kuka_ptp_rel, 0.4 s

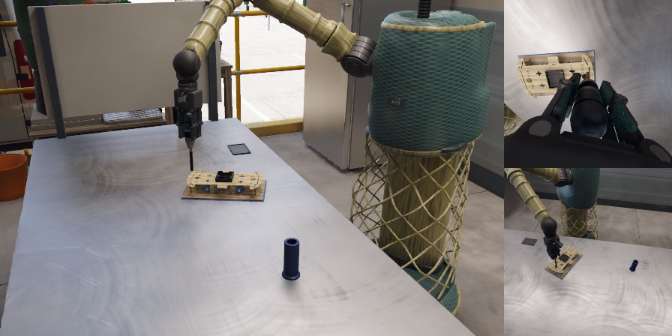R joints 140 45 18 95 -56 -60 5, 756 -474 221, 1 -1 -100, 26 -97 1, 35. Torso joints 614. Base. Camera 1798 690 750, -70 -60 -39, -65 76 -1

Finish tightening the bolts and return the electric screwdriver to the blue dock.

PTP_REL {A1 6.55, A2 5.07, A3 -5.47, A4 5.41, A5 -3.72, A6 -0.07, A7 -0.14}
GRIP(24.9)
